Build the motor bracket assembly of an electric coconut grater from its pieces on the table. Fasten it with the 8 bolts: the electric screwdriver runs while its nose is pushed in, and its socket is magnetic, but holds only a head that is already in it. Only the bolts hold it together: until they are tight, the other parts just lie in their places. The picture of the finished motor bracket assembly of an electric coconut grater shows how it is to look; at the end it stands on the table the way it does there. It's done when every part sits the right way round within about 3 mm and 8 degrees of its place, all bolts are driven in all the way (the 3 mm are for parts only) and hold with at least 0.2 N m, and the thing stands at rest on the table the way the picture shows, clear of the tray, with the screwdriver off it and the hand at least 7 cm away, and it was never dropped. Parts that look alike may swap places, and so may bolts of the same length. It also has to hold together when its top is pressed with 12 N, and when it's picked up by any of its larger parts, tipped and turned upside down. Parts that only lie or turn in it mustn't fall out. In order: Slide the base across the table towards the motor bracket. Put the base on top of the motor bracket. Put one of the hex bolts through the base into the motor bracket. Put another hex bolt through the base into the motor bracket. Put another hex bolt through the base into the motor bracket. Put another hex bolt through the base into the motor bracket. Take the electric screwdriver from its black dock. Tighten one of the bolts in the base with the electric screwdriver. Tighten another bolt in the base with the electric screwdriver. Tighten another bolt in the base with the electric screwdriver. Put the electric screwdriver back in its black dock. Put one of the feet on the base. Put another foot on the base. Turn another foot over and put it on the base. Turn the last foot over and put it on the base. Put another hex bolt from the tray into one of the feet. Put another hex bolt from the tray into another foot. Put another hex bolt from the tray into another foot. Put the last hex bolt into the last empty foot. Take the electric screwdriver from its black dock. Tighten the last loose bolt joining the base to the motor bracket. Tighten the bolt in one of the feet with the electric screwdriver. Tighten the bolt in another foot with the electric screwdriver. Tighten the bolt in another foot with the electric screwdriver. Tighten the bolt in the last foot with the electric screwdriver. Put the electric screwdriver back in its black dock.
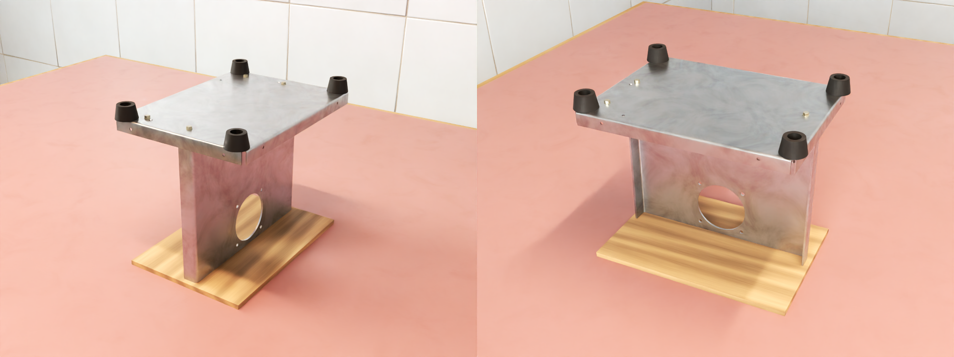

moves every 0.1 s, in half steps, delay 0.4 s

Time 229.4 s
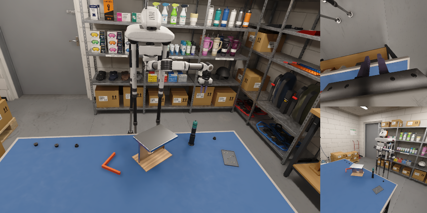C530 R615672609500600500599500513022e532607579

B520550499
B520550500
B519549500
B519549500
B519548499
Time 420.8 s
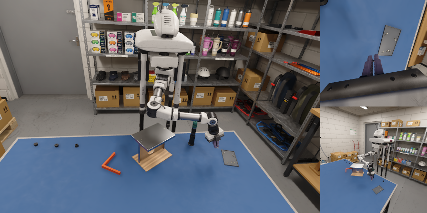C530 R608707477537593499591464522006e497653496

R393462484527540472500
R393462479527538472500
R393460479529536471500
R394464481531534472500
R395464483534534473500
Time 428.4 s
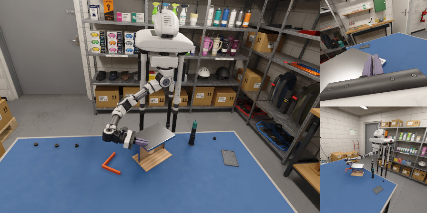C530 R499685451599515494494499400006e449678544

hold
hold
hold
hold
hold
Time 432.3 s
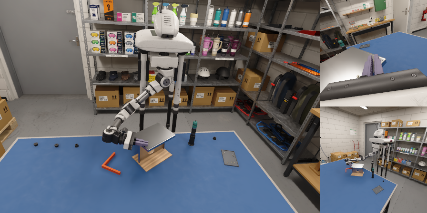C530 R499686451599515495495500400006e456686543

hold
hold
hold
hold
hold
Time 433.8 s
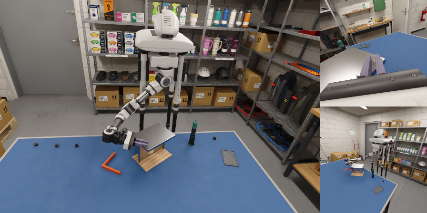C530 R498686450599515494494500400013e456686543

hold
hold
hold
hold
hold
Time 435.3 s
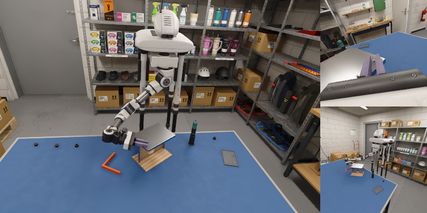C530 R498686450599515494494500400013e456686543

hold
hold
hold
hold
R500498500
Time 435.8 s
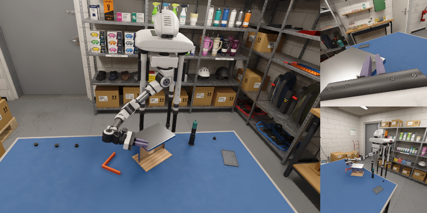C530 R498686450599515494494500400013e456686543

R496492500
R490486502
R488472503
R490456502
R495444498
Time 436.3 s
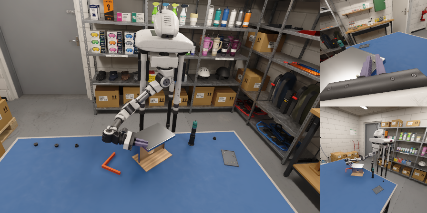C530 R498686450599515494494500400013e455686543

R498440496
R501450497
R500466500
R498484501
hold
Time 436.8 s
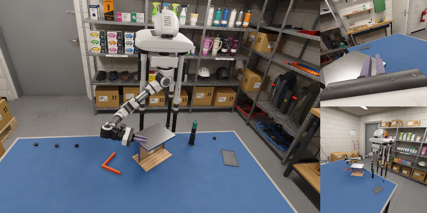C530 R496677450599515494494500400013e453682542

hold
hold
hold
hold
B500501500
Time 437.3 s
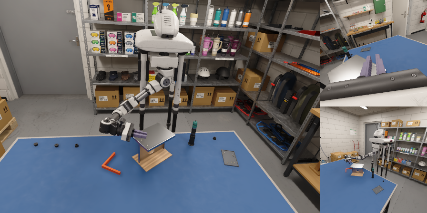C530 R496671450599515494494500400013e452680541

B499503500
B497508500
R502500499 B494513500
B492518500
B491522500
B490526500
B488530500
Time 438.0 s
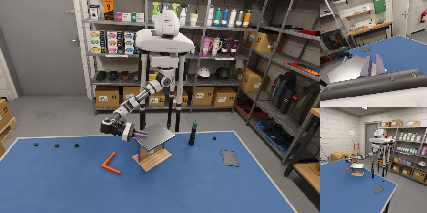C530 R498671451599515494494500400013e455680543

B486533500
B484537500
B483539501
B483542501
B482544500
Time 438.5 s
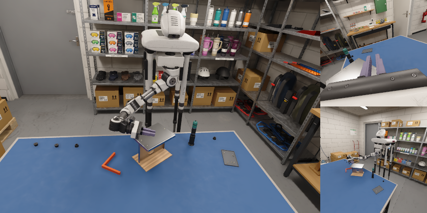C530 R511671458599515494494500400013e467680549

B481546500
B481547500
B481548501
B480548500
B480547500
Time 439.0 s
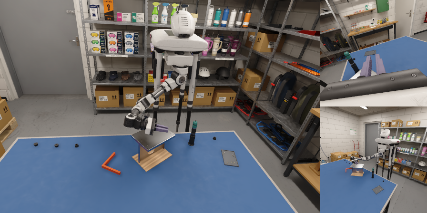C530 R532671469599515495494500400013e488680560

B481546500
B481545500
B482544500
B483542500
B484540501
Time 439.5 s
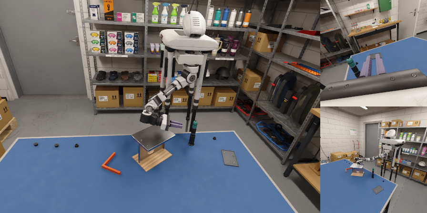C530 R554670482599515495495500400013e510680573

B485537501
B486533500
B488529500
B489525500
B491521500
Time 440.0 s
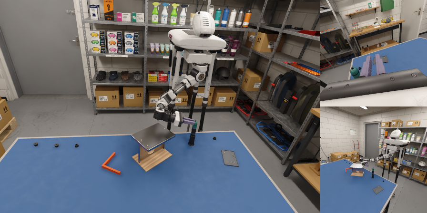C530 R575671492599515495495500400013e530680583

B493517500
B495512500
B497508500
hold
hold
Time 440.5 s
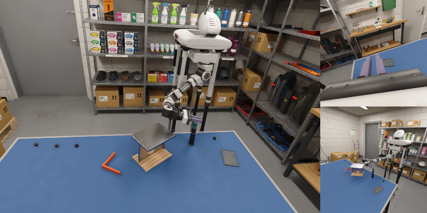C530 R586671499599515495495500400013e542680590

hold
hold
hold
hold
hold
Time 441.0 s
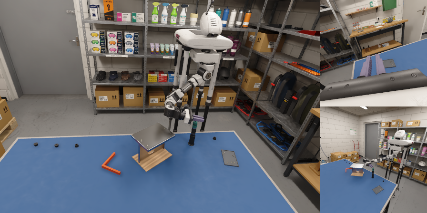C530 R588671499599515495495500400013e543680590

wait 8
R500500500500500500509
R503498501496500502500
R505496502492498506500
R509494500484496512500
R515494500474494519500
R527500496463490526500
R541512494458486533500
R556528492452480538500
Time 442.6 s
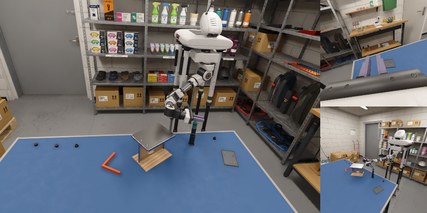C530 R588670500598518495496496400022e543680590

R565542492447474542500
R567554493443470544500
R571562496445466543500
R572566498450462543500
R572568498452458544500
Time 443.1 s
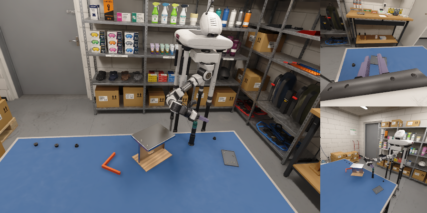C530 R598673498591541496513463408022e544677587

R572572493454454543500
R575578490459450544500
R576584487463448544500
R575584485465446543500
R571582482469442543500
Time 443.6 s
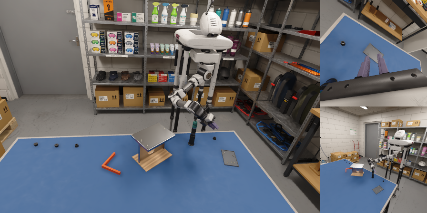C530 R616689497570571497557441443022e548675580

R568578480474440543500
R563578479480440542500
R558578482484440541500
R548574484486442537500
R540566486491448533500
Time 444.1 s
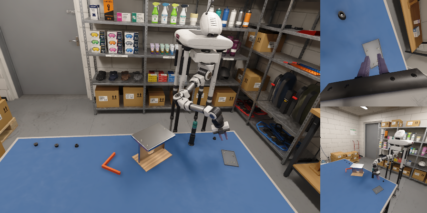C530 R634710493540592499591460496022e559669564

R526552490495458527500
R517538494497466521500
R508526498499478516500
R504518500500486509500
R503508501
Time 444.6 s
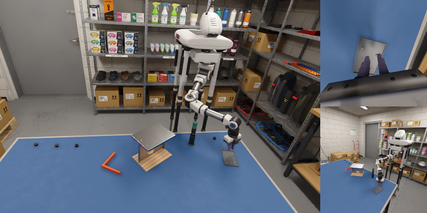C530 R647728489509600500589492545022e578664551

hold
R500500500500500500500
R500500500
hold
hold
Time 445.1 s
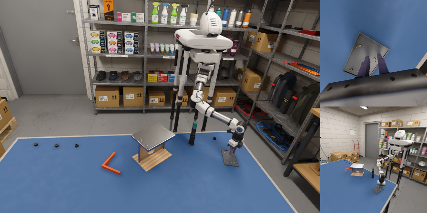C530 R649733489499600500581500558022e583663549

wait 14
R500500500500500500491
R502502499501502502500
R501506497501504502500
R501508497500506500500
R500510500
R500510500500502500500
R501512502
R502510499
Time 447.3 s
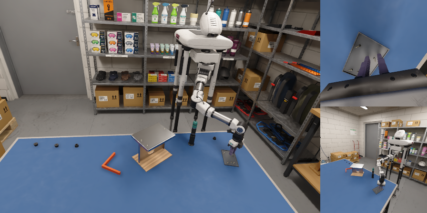C530 R649734489499600501582501557018e584663549

R500510500
R500508500
R498506501
R500500500
hold
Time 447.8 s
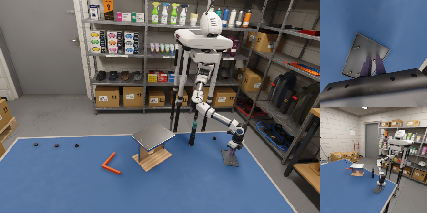C530 R649736489499600501583501555013e584664549

hold
hold
hold
hold
hold
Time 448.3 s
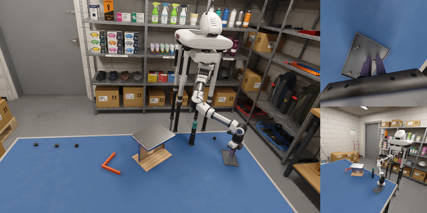C530 R649736489499600501583501555013e584664549

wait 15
R498502501
hold
R498504501500500500487
R500504500
hold
hold
hold
hold
hold
hold
hold
hold
Re499468489
hold
R498502501
R500502500
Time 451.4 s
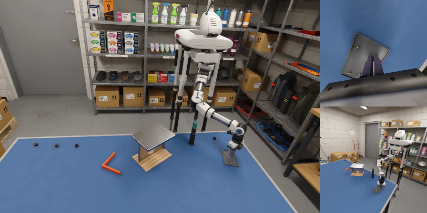C530 R649736489499600501583501556006e584664549

hold
hold
hold
hold
hold
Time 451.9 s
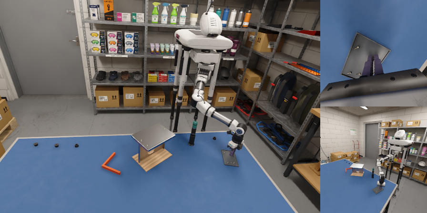C530 R649736489499600500583501555006e584660548

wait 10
R500500500
R500488500
R500476500501504502500
R500472500500514504500
R499480503499526507500
R493486503498540510500
R487486501497550512500
R479484499496562515500
R472482497493568519500
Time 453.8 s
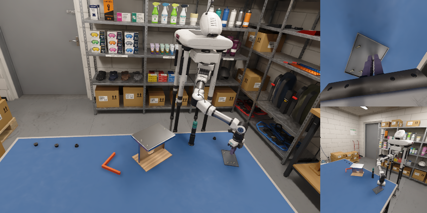C530 R649732489496600501588503548006e584658547

R464478495490572520500
R459476493488572521500e503490496
R456474492485574520500
R455474492483574521500
R451472490479572521500
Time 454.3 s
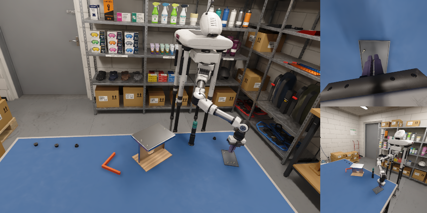C530 R643728489483599501598517497006e585654546

R448474487477570522500
R446476483474570521500
R443476482473570522500e500496500
R441476483470570521500
R440474484468568521500e495478498
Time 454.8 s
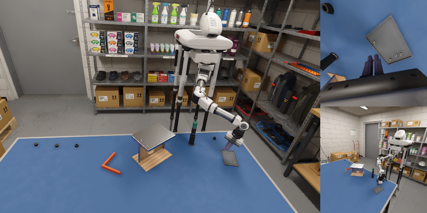C530 R632721486467594502573527437006e585651546

R435472484466566522500
R433470485464564521500e492458497
R432474486461564520500e491460500
R428476483459562521500
R426476484457560522500e494474501
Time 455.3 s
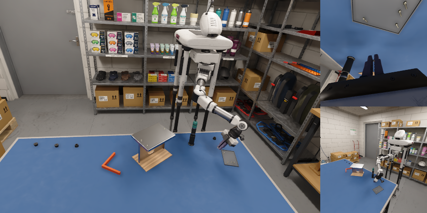C530 R617715482451587502519513403006e584647545

R425472482456558523500
R423470485451558523500e490474502
R423472487450556521500
R423468485448554522500
R423468487448552522500e493478503
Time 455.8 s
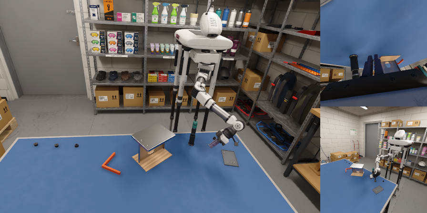C530 R598708478437578503467477408006e582639545

R422466483447550523500
R421464482445548523500
R419462487442546523500
R421464495440544523500
R425464495438542524500
